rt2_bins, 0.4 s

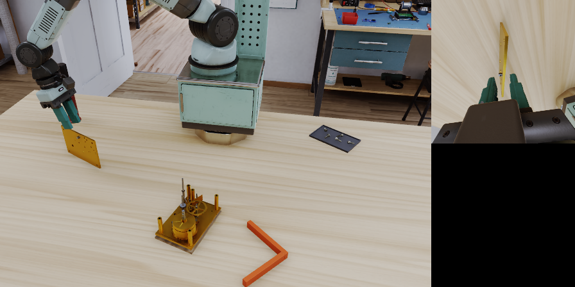R 263 -415 142, 0 25 -97, -98 19 5, 25. Camera 1126 196 719, -81 -16 -56, -19 98 0

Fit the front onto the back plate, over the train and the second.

0 124 126 120 130 119 88 186
